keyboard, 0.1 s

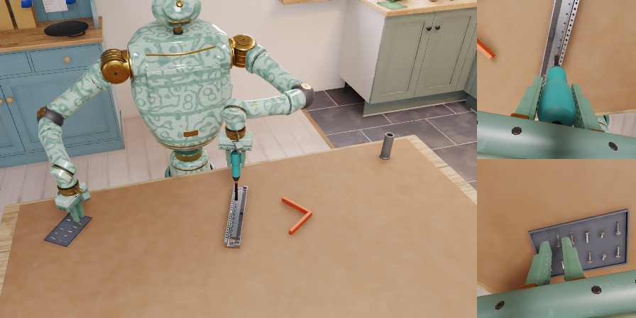R -590 1066 1104, 0 100 0, -34 0 -94, 16. L -22 902 1191, -1 100 0, -100 -1 9, 37. Base. Camera 1108, -1 60 80, 100 1 0

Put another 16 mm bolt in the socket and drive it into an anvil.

L> f2 x10
